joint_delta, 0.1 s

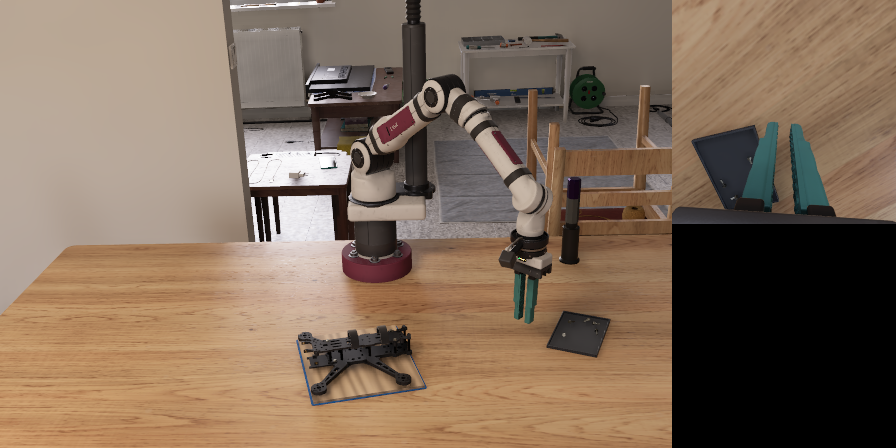R joints -40 48 82 -17 61 -114, 361 301 70, -2 -2 -100, -66 -75 3, 12. Camera 1703 94 830, -92 -10 -38, -9 99 -6

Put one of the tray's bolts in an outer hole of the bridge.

R449530451503514445503
